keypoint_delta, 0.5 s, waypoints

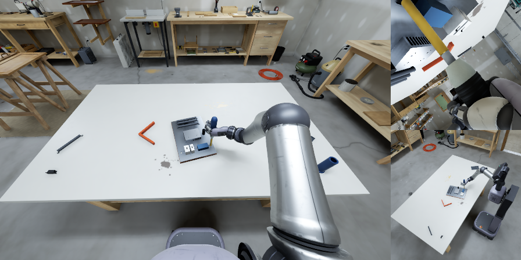R 76 518 482, -39 9 92, -90 18 -40, 0, tips 14 55 98, 18 60 104, 4 32 101, -10 44 101. Base. Head 0 50. Camera 1434, 0 76 65, 100 0 0

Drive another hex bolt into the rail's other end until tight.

R501498501499501500499501500t502513492i499493499m500497499r500500500 B500500500
